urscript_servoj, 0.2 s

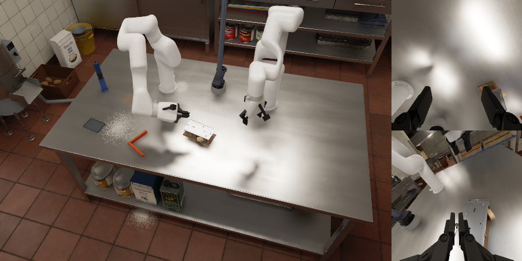R joints -24 18 29 129 62 78 -116, 420 -87 928, -32 90 -30, 88 17 -44, 6. L joints -3 -24 11 143 5 61 55, 400 271 971, 0 0 -100, 77 -64 0, 84. Camera 1519 353 2156, -62 -22 -76, -28 96 -4
servoj([-0.4178, 0.3195, 0.5096, 2.2479, 1.0814, 1.3668, -2.0215]) # right
rq_move(237) # right
servoj([-0.0438, -0.4163, 0.1991, 2.4893, 0.0897, 1.0613, 0.9676]) # left
rq_move(13) # left

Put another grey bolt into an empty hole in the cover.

servoj([-0.3938, 0.4852, 0.5308, 2.1889, 1.1119, 1.3042, -2.3269]) # right
rq_move(254) # right
